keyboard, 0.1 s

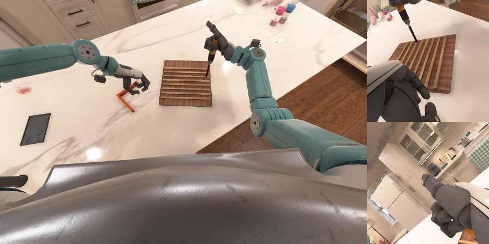R 69 337 457, -94 -5 -33, -33 -7 94, 0, tips 66 94 79, 22 38 59, 5 35 55. L -188 456 325, 9 95 -30, -81 -10 -57, 2, tips 18 -34 106, 18 -60 108, 7 -43 74. Base. Head -4 68. Camera 549, 0 93 38, 100 0 0

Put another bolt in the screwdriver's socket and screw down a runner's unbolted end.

R> f1
